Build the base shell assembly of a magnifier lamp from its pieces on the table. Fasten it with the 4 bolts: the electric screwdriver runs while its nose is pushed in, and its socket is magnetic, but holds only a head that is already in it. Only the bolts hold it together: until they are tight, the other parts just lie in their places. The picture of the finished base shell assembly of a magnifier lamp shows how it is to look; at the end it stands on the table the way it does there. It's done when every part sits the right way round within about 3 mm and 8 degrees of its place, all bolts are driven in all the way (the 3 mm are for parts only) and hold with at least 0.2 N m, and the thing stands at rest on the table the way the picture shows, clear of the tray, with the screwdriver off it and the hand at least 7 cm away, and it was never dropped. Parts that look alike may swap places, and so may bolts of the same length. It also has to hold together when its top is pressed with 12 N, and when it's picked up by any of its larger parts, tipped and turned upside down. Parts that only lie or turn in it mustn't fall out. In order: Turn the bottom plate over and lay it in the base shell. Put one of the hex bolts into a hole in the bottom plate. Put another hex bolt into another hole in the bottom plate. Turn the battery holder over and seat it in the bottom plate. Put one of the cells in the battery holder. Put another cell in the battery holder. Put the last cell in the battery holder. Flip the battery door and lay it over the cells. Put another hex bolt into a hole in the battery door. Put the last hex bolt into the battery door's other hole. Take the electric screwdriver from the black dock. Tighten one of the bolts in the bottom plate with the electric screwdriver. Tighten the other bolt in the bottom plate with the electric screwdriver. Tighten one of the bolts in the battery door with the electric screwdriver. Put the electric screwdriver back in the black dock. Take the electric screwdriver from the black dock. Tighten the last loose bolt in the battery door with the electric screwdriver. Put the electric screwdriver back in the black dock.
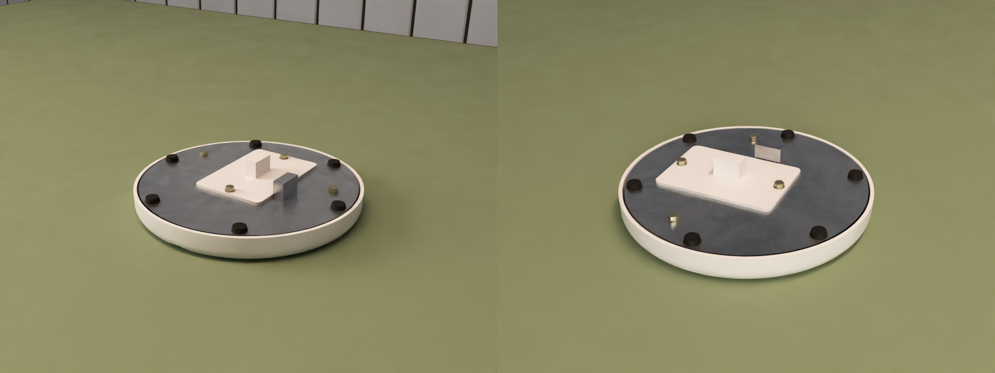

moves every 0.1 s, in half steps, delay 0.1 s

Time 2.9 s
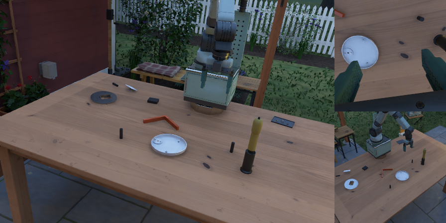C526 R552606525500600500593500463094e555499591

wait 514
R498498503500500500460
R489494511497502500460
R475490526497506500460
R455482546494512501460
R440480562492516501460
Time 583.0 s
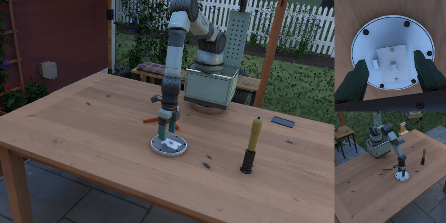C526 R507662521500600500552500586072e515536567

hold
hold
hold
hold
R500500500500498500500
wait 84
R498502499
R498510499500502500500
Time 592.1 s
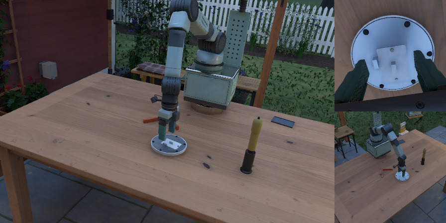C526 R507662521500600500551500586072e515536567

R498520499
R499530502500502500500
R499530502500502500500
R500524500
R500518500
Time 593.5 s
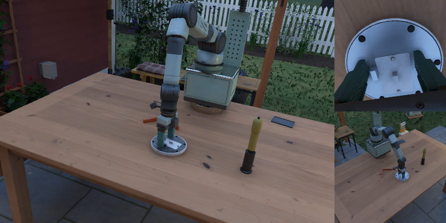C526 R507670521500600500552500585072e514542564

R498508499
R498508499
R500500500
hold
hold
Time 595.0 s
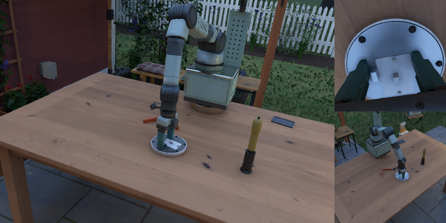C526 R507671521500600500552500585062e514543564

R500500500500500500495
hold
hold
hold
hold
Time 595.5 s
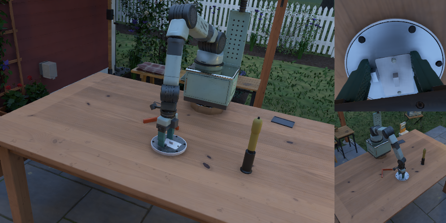C526 R507671521500600500553500585062e514543564

hold
hold
hold
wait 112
R500500500500500500460
hold
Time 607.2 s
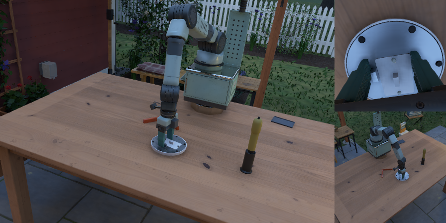C526 R507671521500600500553500585062e514543564

hold
hold
hold
hold
hold
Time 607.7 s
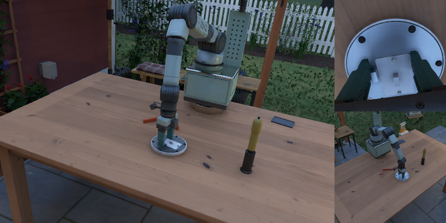C526 R507671521500600500553500585062e514543564

hold
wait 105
R500500500499500502514
R500500500499500502508
R500500500500500500500
hold
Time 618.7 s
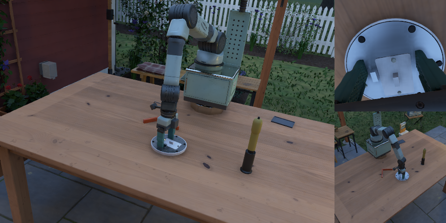C526 R507671521500600500553500585070e514543564

hold
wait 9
R500496500
R500490500
R498484496500500500482
R496482492
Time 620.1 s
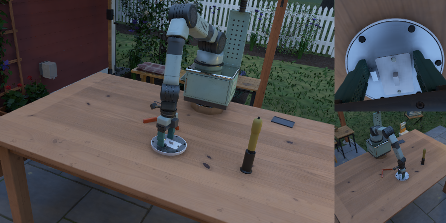C526 R507669521500600500553500585070e514541564

R495484491500498500500
R494490488500496500500
R496496489
hold
hold
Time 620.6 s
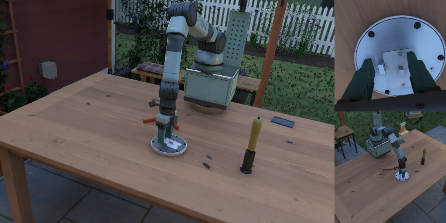C526 R505667519500600500551500586052e514541565

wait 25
R500502500
R500504500
R500508500
R500510500
R500512500
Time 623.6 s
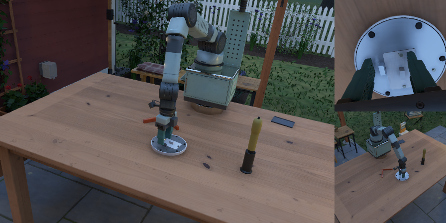C526 R505668519500600500551500586052e514542565

R500512500
R502510501
hold
hold
R500500500
hold
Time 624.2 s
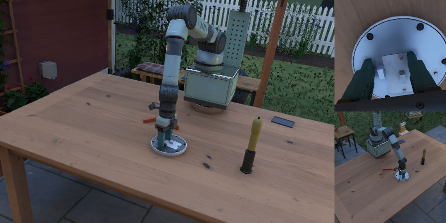C526 R505670519500600500551500586052e514544564

hold
hold
R500500500500500500496
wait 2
R500500500500500500496
R500500500500500500496
R500500500500500500496
R500500500500500500496
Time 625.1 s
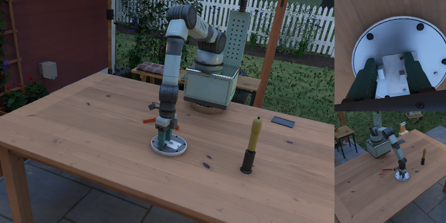C526 R505670519500600500551500586044e514544564

R500500500500500500496
hold
hold
R500500500500500500496
hold
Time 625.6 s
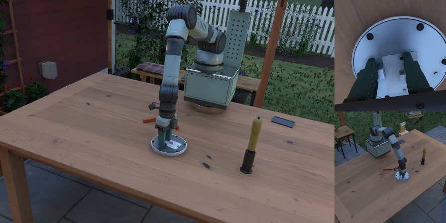C526 R505670519500600500551500586041e514544564

hold
hold
hold
hold
hold
hold
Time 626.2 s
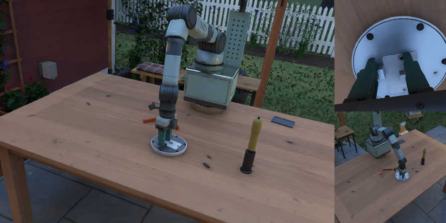C526 R505670519500600500551500586041e514544564

hold
hold
hold
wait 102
R500500500500500500460
hold
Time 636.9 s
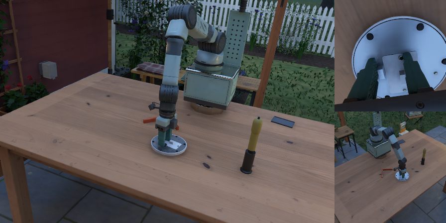C526 R505670519500600500551500586041e514544564

hold
hold
hold
hold
hold
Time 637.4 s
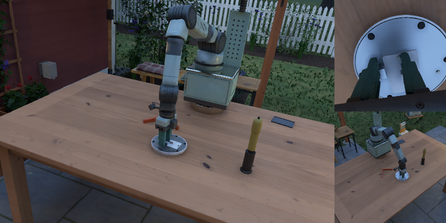C526 R505670519500600500552500586035e514544564

hold
hold
hold
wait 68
R500500500500498500514
R500500500500498500509
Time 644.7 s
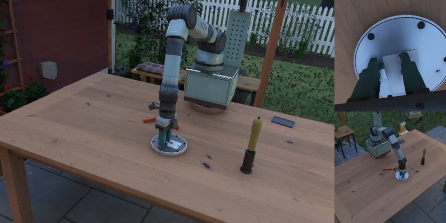C526 R505670519500600500552500586035e514544564

hold
hold
hold
hold
hold
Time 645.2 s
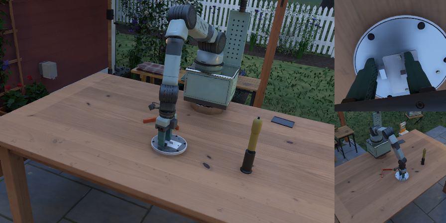C526 R505670519500600500551500586044e514544564

R500500500
hold
hold
hold
hold
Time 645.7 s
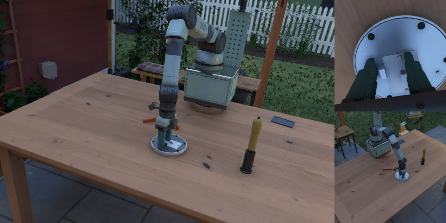C526 R505670519500600500551500586044e514544564

hold
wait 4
R500496500
R500486500
R502476504500500500540
R504470511499500502540
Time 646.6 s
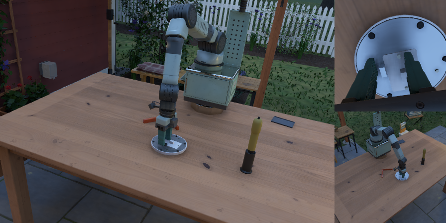C526 R505668519500600500551500586044e514543564

R508474519496500502540
R512488530495498504540
R512498537495498504535
R515502539492498504500
R512502537492498504500
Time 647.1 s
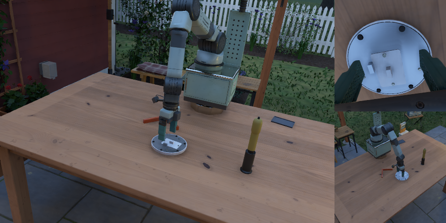C526 R509664527497600495550506587094e518533567

R511502529495498504500
R510500520
R504500511
R500500503500500500500
hold
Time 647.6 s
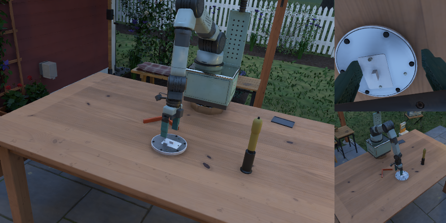C526 R510665531496600492549509587094e520531567

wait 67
R500502500
R500508500500498500500
R500512497
R500514497
R500512500
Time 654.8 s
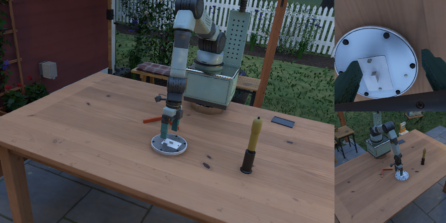C526 R510666531496600492548509587094e520532567

R500512500
R500512500
R500512500
R500510500
R500510500
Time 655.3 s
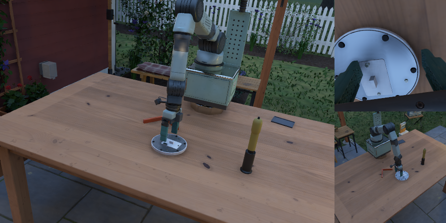C526 R510670531496600492548509587094e520535565

R499510502
hold
R500502500
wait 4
R500500500500500500485
hold
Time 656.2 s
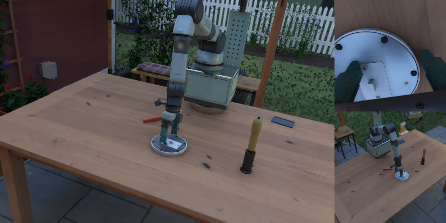C526 R510671531496600492548509587094e520536564

hold
hold
hold
hold
hold
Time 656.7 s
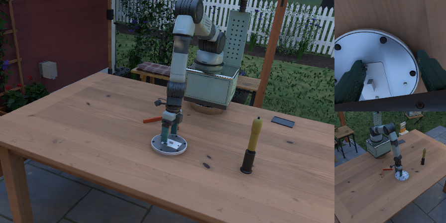C526 R510671531496600492548509587081e520536564

hold
hold
hold
hold
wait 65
R498500496499500502511
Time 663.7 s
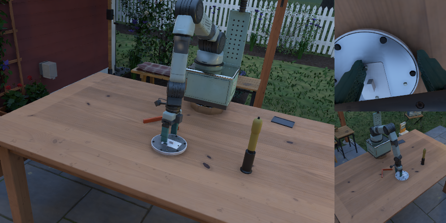C526 R510671531496600492548509587081e520536564

hold
hold
hold
hold
hold
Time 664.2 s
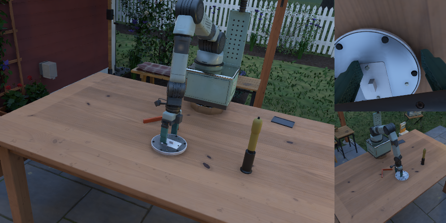C526 R510671531495600492548510587092e521536564

hold
hold
hold
hold
hold
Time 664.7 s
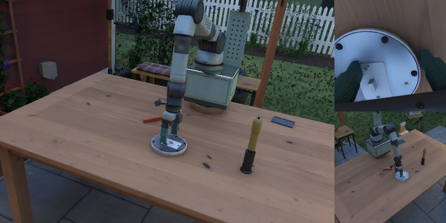C526 R510671531495600492548510587092e521536564

hold
hold
hold
hold
hold
